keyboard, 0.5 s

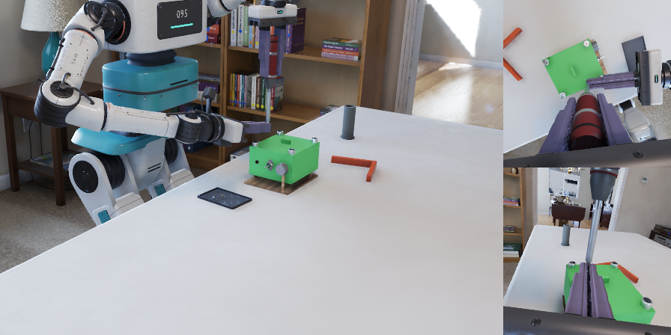R 50 468 1635, 73 16 67, 67 0 -74, 2. L 60 320 1641, 0 100 0, -74 0 -67, 34. Camera 615, 1 34 94, 100 -3 0

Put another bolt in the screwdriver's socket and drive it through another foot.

R> x2 L> r6 x34
